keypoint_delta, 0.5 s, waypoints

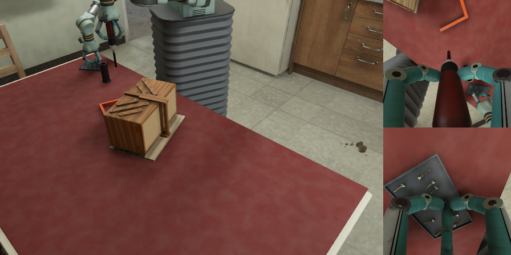R -576 817 1696, 1 99 10, 92 -5 38, 12, tips 0 -14 133, 12 7 133, -12 7 133. L -360 539 1361, 0 100 -2, -85 -1 -52, 27, tips 0 26 132, 17 -9 131, -17 -9 131. Base. Camera 835, 0 61 79, 100 1 0

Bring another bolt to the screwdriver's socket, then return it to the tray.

R499520500507500504492501497t500504498i495497497m505498497 L501499500512500507486500492t500484491i480511483m516508488 B500500500
